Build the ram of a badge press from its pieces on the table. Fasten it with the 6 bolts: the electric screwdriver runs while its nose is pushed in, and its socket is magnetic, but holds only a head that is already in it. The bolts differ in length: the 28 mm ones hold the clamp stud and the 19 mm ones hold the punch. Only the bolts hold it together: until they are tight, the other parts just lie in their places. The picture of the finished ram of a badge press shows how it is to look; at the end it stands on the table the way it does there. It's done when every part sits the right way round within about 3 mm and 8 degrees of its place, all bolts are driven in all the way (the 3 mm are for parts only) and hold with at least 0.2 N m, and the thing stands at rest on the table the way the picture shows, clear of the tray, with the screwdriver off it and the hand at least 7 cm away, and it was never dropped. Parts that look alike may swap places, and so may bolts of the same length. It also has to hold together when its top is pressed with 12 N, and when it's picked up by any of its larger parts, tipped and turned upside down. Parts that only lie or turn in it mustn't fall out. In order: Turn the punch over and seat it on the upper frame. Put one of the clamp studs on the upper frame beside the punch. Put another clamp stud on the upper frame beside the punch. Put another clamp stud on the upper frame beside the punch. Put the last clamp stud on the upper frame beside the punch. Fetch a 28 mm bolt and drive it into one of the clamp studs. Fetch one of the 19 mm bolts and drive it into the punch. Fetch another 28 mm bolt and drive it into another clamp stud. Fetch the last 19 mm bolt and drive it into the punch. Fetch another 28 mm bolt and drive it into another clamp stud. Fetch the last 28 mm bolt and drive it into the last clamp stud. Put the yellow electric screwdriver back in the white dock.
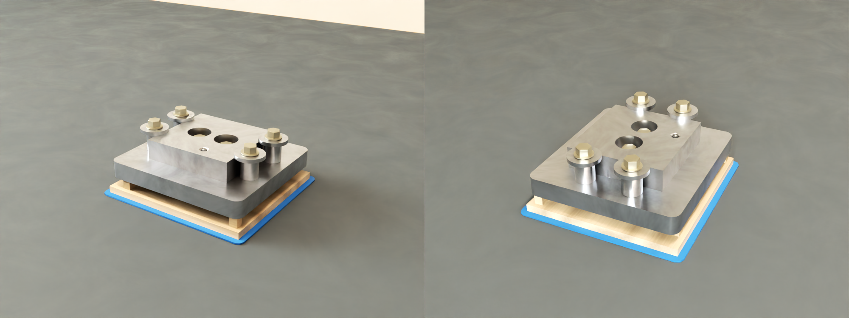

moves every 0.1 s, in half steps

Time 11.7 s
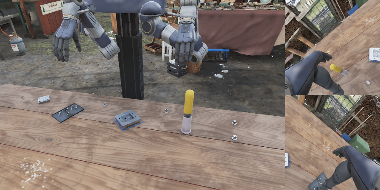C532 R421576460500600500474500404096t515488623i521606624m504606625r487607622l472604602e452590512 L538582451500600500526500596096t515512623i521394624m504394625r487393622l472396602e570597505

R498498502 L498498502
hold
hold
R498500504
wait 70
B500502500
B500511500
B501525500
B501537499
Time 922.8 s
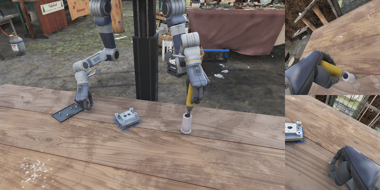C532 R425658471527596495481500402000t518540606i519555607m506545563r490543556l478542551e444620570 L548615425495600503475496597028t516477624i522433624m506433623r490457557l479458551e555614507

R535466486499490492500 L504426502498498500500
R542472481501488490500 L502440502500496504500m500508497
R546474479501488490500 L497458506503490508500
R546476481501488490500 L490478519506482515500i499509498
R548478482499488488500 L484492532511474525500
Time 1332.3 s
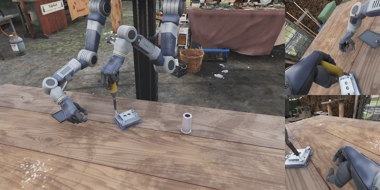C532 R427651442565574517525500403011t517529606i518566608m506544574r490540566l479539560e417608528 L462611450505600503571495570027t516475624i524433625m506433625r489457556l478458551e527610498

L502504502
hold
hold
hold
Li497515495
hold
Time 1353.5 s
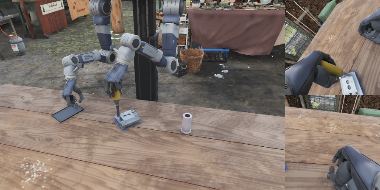C532 R412647465543588481444510418003t518534606i518561608m506543573r490540564l479539558e440620563 L465619446504600502571495570027t517476624i523433625m506434625r489457556l478458551e530612501

R474512549510552515500r500500502l500500501
R472516552510552517500
R470518552510550517500
R471520546510550515500
R476522539508546513500 L502508502
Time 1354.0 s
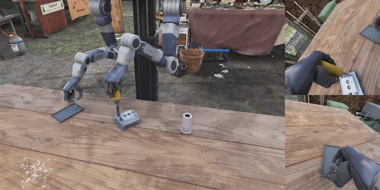C532 R402652479519595474411505454004t518533606i518561608m506544574r490540566l479539559e448618575 L465619446504600502571495570027t517476624i523433625m506434625r489457556l478458551e530612501

R482524532505536511500
R489522525505526509500
R496518515503514506500
R501512508502506502500 Lt501469489
hold
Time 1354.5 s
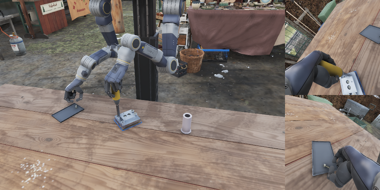C532 R399657484507597475403500474004t518533606i518561608m506544574r490540566l479539559e449617578 L465619446504600502571495570027t517476624i523433625m506434625r489457556l478458551e530612501

hold
L502508502
hold
hold
hold
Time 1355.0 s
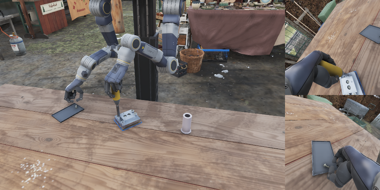C532 R399657484507597475403500474004t518533606i518561608m506544574r490540566l479539559e449617578 L465619446504600502571495570027t516476624i523433625m506434625r489457556l478458551e531612501

hold
hold
L502508502
Lt494469489m500510496
Lt490469489
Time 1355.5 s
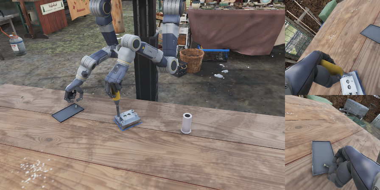C532 R399657484507597475403500474004t518533606i518561608m506544574r490540566l479539559e449617578 L465620446504600502571496571027t521476624i522432625m506434625r489457556l478458551e531612502

hold
Lt499470489m500512495
L502508500
Li499514496
L502508502
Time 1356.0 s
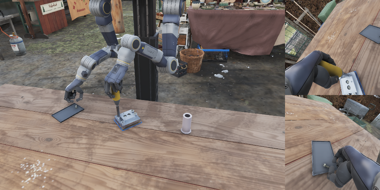C532 R399657484507597475403500474004t518533606i518561608m506544574r490540566l479539559e449617578 L465620446504600503571495570028t515476624i523433625m506434625r489457556l478458551e531612502

hold
Lt501469489
hold
hold
L502508502
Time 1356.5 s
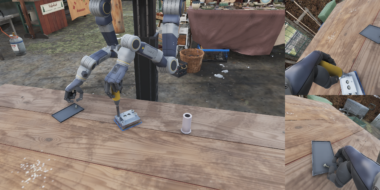C532 R399657484507597475403500474004t518533606i518561608m506544574r490540566l479539559e449617578 L465620446504600502571495570027t515476624i524433625m507434625r489457556l478458551e531612502

Lt502469489
hold
hold
hold
hold
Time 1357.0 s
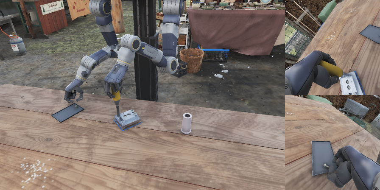C532 R399657484507597475403500474004t518533606i518561608m506544574r490540566l479539559e449617578 L465620446504600502571495570027t515476624i524433625m507434625r489457556l478458551e531612502

Le495506513
hold
hold
hold
Lt503469490
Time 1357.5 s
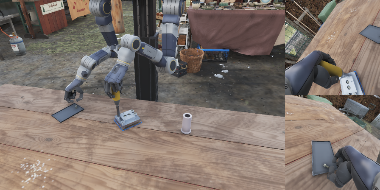C532 R399657484507597475403500474004t518533606i518561608m506544574r490540566l479539559e449617578 L465620446504600502571495570027t515476624i524433625m507434625r489457556l478458551e530613502

hold
Lt503469489
hold
hold
hold
